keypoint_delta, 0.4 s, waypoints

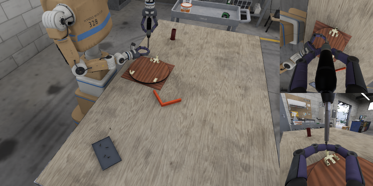R 68 701 1133, 85 0 52, 52 0 -85, 0, tips 0 -7 130, 0 6 130. L 65 556 1132, 1 100 -4, 100 -1 -3, 24, tips 0 20 146, 0 -21 147. Base. Camera 824, 1 71 70, 100 -1 0

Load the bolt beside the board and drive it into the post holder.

R498495505503498496506498487t500507496i500488492 L500499499485500501515500499t500476489i500535482 B500499500
